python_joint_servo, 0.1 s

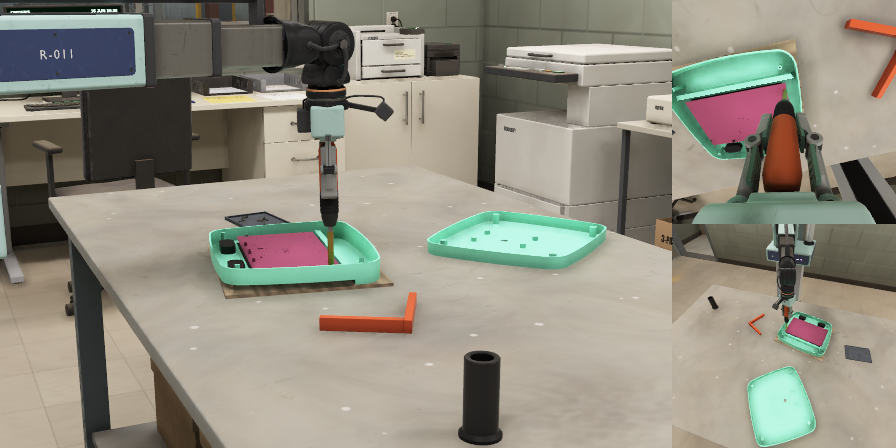R joints -16 89 94 94 0 -87 -143, 674 178 165, 2 2 -100, -35 -93 -3, 30. Torso joints 675. Base. Camera 56 -1239 473, 40 89 -23, 91 -41 -1
arm.servo_j([-0.278, 1.550, 0.094, 0.094, 0.002, -1.524, -2.502])
arm.gripper.move(0.030)
torso.move(0.675)
base.move(0.000, 0.000, 0.000)

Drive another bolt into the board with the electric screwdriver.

arm.servo_j([-0.283, 1.553, 0.100, 0.100, -0.012, -1.580, -2.497])
arm.gripper.move(0.020)
